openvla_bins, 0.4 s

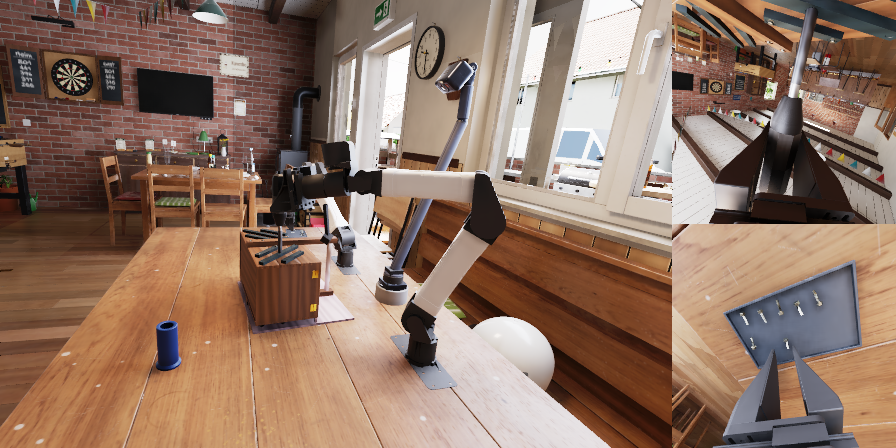R -215 19 1733, -9 93 35, 4 35 -94, 22. L -144 -39 876, -91 5 40, -38 22 -90, 34. Camera 483, 7 -97 -24

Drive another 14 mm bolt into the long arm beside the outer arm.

127 128 129 129 128 129 76 128 127 128 128 128 129 77
